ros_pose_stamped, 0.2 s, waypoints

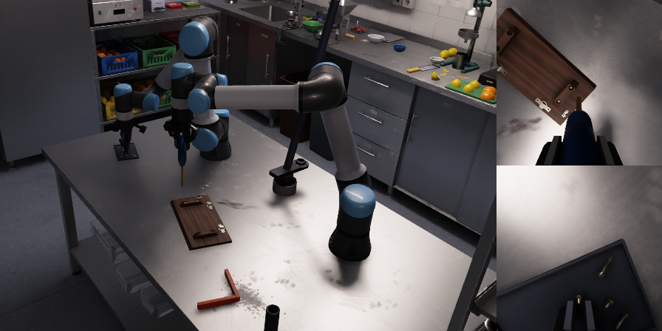R 404 -641 793, 0 0 -100, 67 74 0, 8. L 408 -147 1031, 1 1 -100, 41 -91 0, 32. Camera 1267 1269 1892, -56 -67 -50, -79 62 5
right_pose: {position: {x: 0.4039, y: -0.6406, z: 0.7927}, orientation: {x: 0.359, y: 0.933, z: 0.000, w: 0.001}}
right_gripper: {position: 0.0077}
left_pose: {position: {x: 0.4080, y: -0.1467, z: 1.0315}, orientation: {x: -0.978, y: -0.208, z: -0.007, w: 0.002}}
left_gripper: {position: 0.0324}

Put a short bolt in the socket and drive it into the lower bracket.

right_pose: {position: {x: 0.4039, y: -0.6406, z: 0.7907}, orientation: {x: 0.360, y: 0.933, z: -0.001, w: 0.001}}
right_gripper: {position: 0.0089}
left_pose: {position: {x: 0.4080, y: -0.1467, z: 1.0324}, orientation: {x: -0.978, y: -0.208, z: -0.007, w: 0.002}}
left_gripper: {position: 0.0226}
